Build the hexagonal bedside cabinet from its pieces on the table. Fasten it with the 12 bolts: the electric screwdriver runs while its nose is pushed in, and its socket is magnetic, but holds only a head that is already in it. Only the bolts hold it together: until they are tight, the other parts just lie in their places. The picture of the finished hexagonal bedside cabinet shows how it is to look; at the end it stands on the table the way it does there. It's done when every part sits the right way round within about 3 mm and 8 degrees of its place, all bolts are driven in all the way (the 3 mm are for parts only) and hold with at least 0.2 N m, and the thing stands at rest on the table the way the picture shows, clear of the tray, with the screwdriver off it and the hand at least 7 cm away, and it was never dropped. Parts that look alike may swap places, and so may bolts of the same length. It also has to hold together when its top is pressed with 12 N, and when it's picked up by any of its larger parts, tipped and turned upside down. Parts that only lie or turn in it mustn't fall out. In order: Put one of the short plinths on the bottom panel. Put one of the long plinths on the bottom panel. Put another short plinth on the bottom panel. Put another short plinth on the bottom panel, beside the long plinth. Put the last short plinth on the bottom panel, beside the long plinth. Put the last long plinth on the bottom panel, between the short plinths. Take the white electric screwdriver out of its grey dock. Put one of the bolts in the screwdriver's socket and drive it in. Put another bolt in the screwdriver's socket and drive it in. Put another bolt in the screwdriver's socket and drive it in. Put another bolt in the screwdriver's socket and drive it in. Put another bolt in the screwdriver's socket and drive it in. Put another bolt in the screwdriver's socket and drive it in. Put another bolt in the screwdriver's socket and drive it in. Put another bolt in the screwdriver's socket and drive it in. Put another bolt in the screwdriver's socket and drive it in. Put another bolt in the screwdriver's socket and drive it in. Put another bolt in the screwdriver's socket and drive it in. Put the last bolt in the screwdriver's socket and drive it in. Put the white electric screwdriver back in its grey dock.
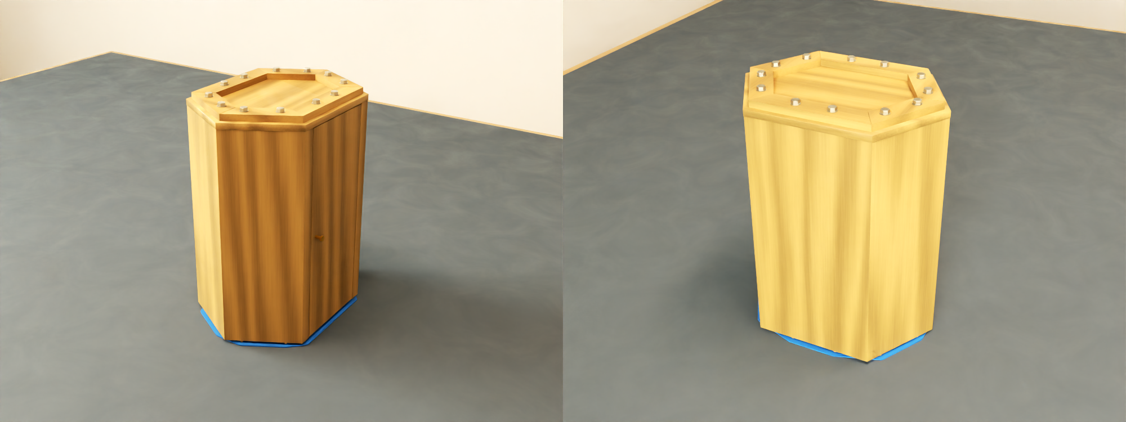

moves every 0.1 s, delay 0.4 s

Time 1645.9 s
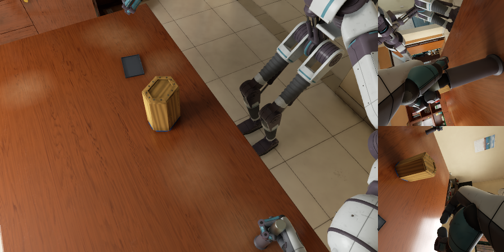C557 R431672507437576486522500402001t524543633i527574635m509554592e497653641 L544721304412539526471498404000t583381596i531458586m507458571e645671351

L498505499500501503500i500498498m500499500
Li500486520m500493528
Li501461538m500469555
Li502447537m500444557
Li502452521m500450532
Lt504503503i501477506m500471511
Lt504504503m500486503
Lt504504503
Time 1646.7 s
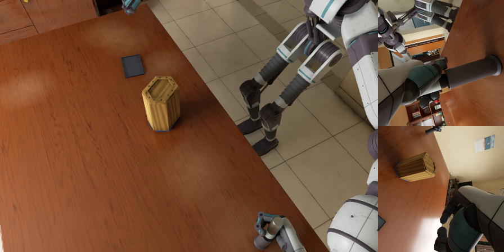C557 R431671507437576486522500402001t524543633i527574635m509554592e497653641 L544722303412539526471498404000t580380596i531433618m507441616e645671351

hold
Lt504504503
Lt504504503
hold
Lt503504503
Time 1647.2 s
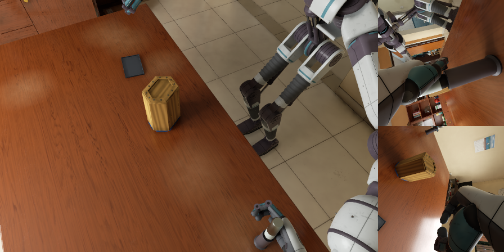C557 R431671507437576486522500402001t524543633i527574635m509554592e497653641 L544722303412539526471498404000t582381598i533399630m507396637e645672351

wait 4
L497503500t504504502
L499503499
L503503498
L508503497
L515501495
L523499495t500500499
L530497494t497497498
L534498494
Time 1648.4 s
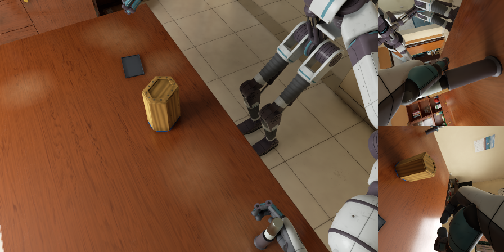C557 R431671507437576486522500402001t524543633i527574635m509554592e497653641 L545722303412539526471498404000t584383599i533399630m507395637e646671351

L536498492
L535497492
L533491492
L527483493
L520472495
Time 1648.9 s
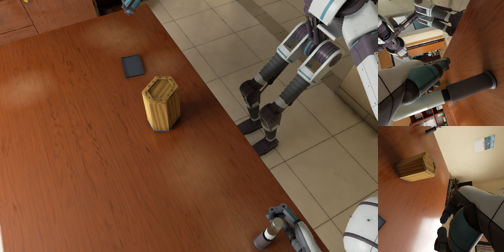C557 R431671507437576486522500402001t524543633i527574635m509554592e497653641 L557722301411537526470497405000t584383599i533399630m507395637e653669351

L512462496
L506452499
L503447500
L501443501
L500442500
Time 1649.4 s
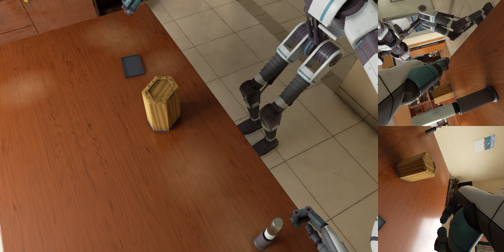C557 R431672507437576486522500402001t524543633i527574635m509554592e497653641 L572715297411537526470497405000t584383599i533399630m507395637e661664352

L499443501
L500447501e503485500
L500452500
L500460499
L499473499
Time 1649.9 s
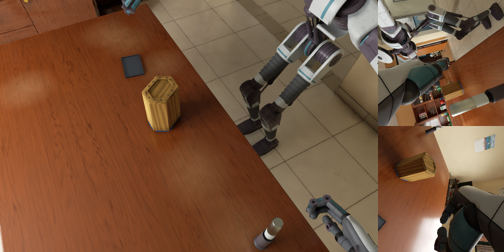C557 R431672507437576486522500402001t524543633i527574635m509554592e497653641 L574688297411538526470497405000t584383599i533399630m507395637e667654352

L499483499
hold
L500498500
L500500500500500501500
hold
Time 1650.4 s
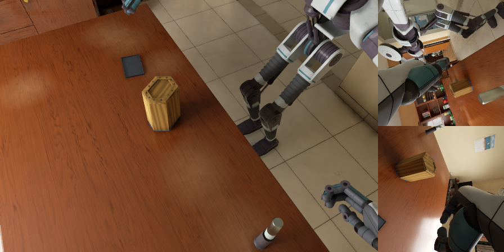C557 R431672507437576486522500402001t524543633i527574635m509554592e497652641 L574665297411538527470497405000t584383598i533399630m507395637e667649351

hold
hold
hold
hold
hold
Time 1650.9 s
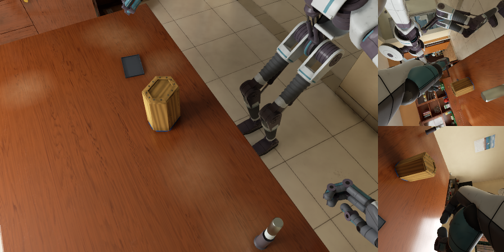C557 R431672507437576486522500402001t524543633i527574635m509554592e497652641 L574663297411537527470497405000t584383599i533399630m507395637e667649351

hold
hold
hold
hold
hold
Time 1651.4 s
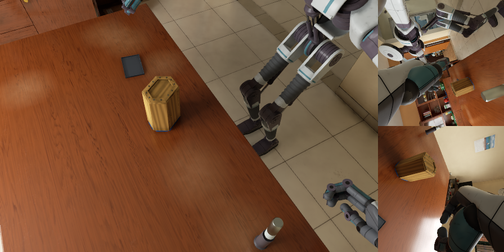C557 R431672507437576486522500402001t524543633i527574635m509554592e497652641 L574663297411537527470497405000t584383599i533399630m507395637e667649351

hold
hold
hold
hold
hold
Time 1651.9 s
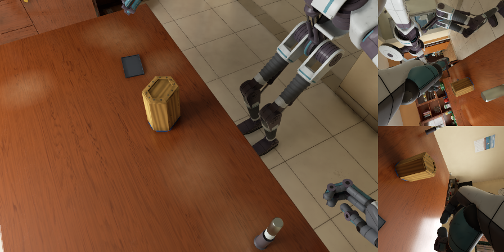C557 R431672507437576486522500402001t524543633i527574635m509554592e497652641 L574663297411537527470497405000t584383599i533399630m507395637e667649351

done
